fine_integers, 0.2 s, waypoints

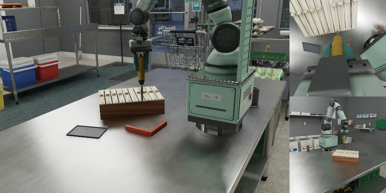R 354 53 240, 0 0 -100, -74 -67 0, 37. Camera -332 1118 513, 51 -80 -31, -85 -53 -3
35404,5306,23981,28671,-12785,37,3699

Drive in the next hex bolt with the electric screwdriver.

35304,5290,23686,28583,-12878,-12,39
